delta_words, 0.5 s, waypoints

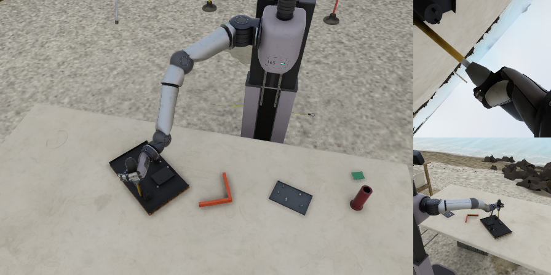R -311 949 634, -94 20 -29, 30 0 -95, 0, tips 13 34 101, 17 39 104, 4 32 101, -11 38 103. Base. Camera 1125, -1 76 65, 100 1 0

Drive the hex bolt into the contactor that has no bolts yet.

R right 4 near 2 tipright 1t502518493i497473483m501497498r500500500 B501500500
